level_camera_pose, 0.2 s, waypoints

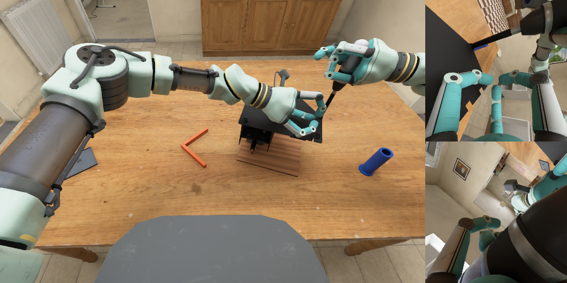R 237 231 443, -94 1 33, -33 9 -94, 2, tips 0 0 136, -7 -2 83, 12 -15 81. L 269 363 370, 93 34 -15, 35 -93 9, 13, tips 0 14 132, 13 -7 132, -13 -7 133. Base. Camera 609, 0 77 63, 100 0 0
R559558361406501533467509406002t500500500i500500500m500500500 L567591343593534485535407509013t500500500i500500500m500500500 B500500500

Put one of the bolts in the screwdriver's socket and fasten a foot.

R559558361406502533467509406000i507502439m467517440 L567591342593534485535407509013
